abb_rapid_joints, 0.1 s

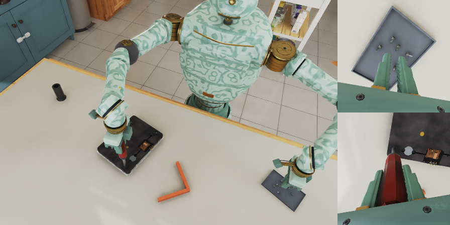R joints 112 16 -95 44 -121 115 69, 679 -195 949, 0 0 -100, -98 -17 0, 30. L joints 85 71 -80 100 -128 100 -94, 495 416 808, 1 0 -100, -100 2 -1, 12. Torso joints 214. Base. Camera 1017 98 1671, -59 -21 -78, -39 92 4
T_ROB_R: MoveAbsJ [112.3,16.4,-94.6,44.1,-121.2,115.4,69.3], vmax, fine, tool0;
T_ROB_R: g_MoveTo 29.8;
T_ROB_L: MoveAbsJ [84.7,71.1,-79.6,99.7,-128.1,99.6,-93.6], vmax, fine, tool0;
T_ROB_L: g_MoveTo 11.8;
Set_torso [213.6];
Set_base [0.0,0.0,0.0];

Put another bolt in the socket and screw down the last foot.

T_ROB_R: MoveAbsJ [111.8,16.4,-94.5,43.7,-121.0,115.1,69.2], vmax, fine, tool0;
T_ROB_R: g_MoveTo 19.6;
T_ROB_L: MoveAbsJ [83.5,71.3,-79.1,100.1,-128.2,99.6,-87.2], vmax, fine, tool0;
T_ROB_L: g_MoveTo 11.0;
